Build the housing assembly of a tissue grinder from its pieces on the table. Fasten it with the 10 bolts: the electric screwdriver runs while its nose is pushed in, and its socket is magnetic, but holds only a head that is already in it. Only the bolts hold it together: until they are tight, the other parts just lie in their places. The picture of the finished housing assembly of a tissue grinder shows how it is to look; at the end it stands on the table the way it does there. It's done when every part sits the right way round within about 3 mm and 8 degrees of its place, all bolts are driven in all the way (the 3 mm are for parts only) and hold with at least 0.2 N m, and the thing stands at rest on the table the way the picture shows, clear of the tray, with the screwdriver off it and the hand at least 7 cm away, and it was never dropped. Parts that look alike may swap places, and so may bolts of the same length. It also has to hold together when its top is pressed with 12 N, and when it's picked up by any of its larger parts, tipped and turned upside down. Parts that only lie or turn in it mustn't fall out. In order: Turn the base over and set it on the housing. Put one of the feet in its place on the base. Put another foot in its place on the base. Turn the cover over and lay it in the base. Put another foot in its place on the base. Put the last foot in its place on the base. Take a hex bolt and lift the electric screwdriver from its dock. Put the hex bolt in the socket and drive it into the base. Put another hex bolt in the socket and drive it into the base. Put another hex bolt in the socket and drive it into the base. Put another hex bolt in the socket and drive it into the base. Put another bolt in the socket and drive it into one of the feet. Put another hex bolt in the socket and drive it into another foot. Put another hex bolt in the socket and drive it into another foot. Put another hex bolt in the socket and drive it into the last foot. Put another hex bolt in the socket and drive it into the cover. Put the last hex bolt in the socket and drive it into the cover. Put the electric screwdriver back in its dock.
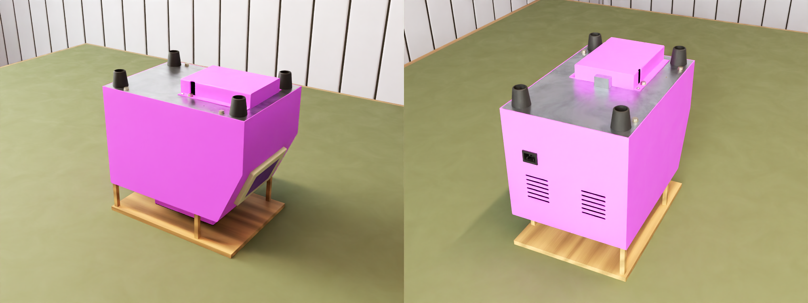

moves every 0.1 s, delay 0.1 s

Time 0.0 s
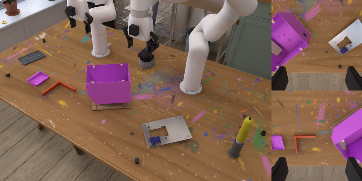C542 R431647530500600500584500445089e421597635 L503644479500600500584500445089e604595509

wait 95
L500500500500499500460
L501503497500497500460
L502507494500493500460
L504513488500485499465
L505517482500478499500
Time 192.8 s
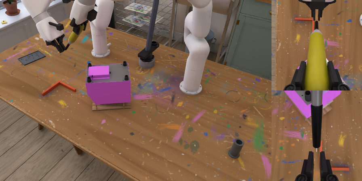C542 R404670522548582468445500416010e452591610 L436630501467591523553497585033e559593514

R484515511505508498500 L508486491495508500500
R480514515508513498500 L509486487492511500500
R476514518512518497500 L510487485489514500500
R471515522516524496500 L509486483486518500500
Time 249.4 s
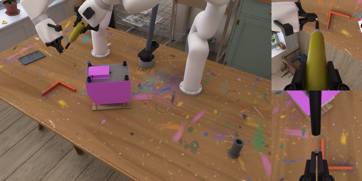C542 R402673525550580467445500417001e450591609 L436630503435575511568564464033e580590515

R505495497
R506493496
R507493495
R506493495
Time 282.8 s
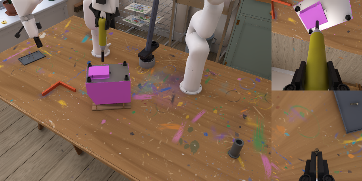C542 R353699581525595483464526590001e430591606 L462619489478596482593514466033e576590517

R528483467483463500500 L460511519512507524500
R528483466483464501500 L462514517512507525500
R528484466482465502500 L466515516511506522500
R529484465481464502500 L471516514509505518500
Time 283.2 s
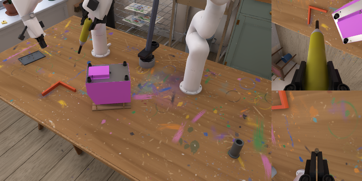C542 R364692567534591476425542552001e436590605 L445624498448585501579548462033e580590517

R528486468480466502500 L479514510507503514500
R529486467479466503500 L487510506504502509500
R528485468478467504500e510500497 L493505502502501505500
R528485467478468505500 L497501500501500503500
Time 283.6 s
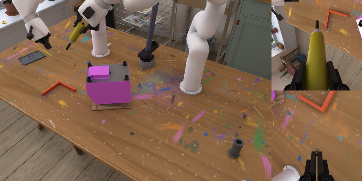C542 R376686553544585470411545497001e441590605 L437630502435576510568563463033e579590516

R528486466476468505500
R529486466476469505500
R530487467476470506500
R529487468477473506500
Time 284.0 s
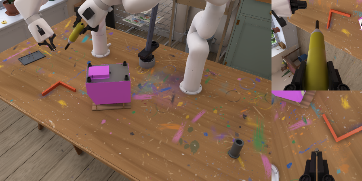C542 R390679537553577464424524440001e445590604 L436630502434575510567564464033e579590516

R527488471479477505500
R524489475483482504500
R520491481488488503500
R514495487493493501500
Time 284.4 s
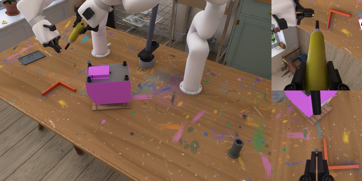C542 R399675528558572462442504419001e446590605 L436630502434575510567564464033e579590516

R508498493 L501499500501500501500
R504499497499499500500
hold
hold
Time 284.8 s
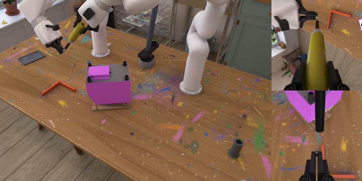C542 R402674525559571461445500416001e447591605 L436630502434574511567565464033e580590516

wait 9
L500498500
hold
hold
hold
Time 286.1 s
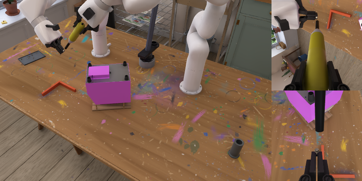C542 R402674525559571461445500416001e447591605 L436630502434574511567565464033e580590516

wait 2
R500500499 L500499500
R501499499
R502497498
R504495496
R505493495
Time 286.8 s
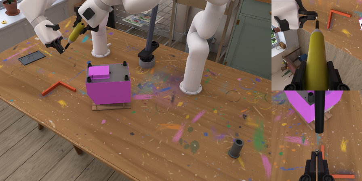C542 R403673525559571461445500417001e448591605 L436630502434574511567565464033e579590516

R505493495
R505493496
R505494497
R504495497
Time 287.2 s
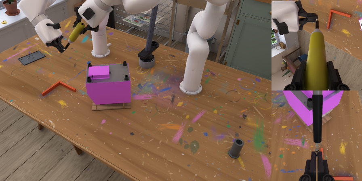C542 R405671523559571461445500416001e449591606 L436630502434574511567565464033e579590516

R502496498
R501496499
R500497499
R500498499
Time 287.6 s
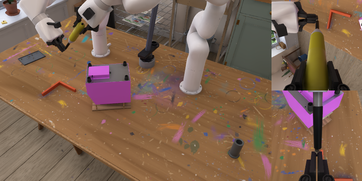C542 R406669522559571461445500416001e450591606 L436630502434574511567565464033e579590516

R501499499
R502500499
hold
R502500498 L499500500501499500500
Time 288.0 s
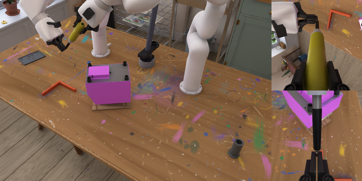C542 R406669522559571461445500416001e451591606 L436630502434574511567565464033e580590516

R501500499501500501500 L499500500503496498500
R502500499 L499500500506492497500
R501500499501500502500 L500500501508488496500
R501499499501500502500e505501497 L500500501510486495500
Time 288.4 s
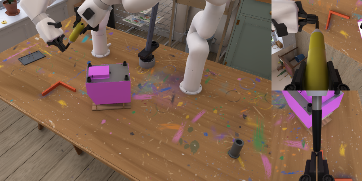C542 R406669521558572462445500417001e451591606 L436630501436576510571564471033e579590516

R501499499501500502500 L500499500511485494500
R501498500501500502500 L499499500511485494500
R501499500501500502500 L499500501511485494500
R501499500501500502500 L499500500511485494500
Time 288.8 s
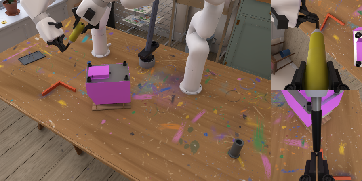C542 R406669521556574463445500417001e453591606 L436630501441580508580559495033e576590516

L499501501511485494500
R501499500501500501500 L499501501511485494500
R501499500502500502500 L499501501511484494500
R500499500502499503500 L499500501511484494500
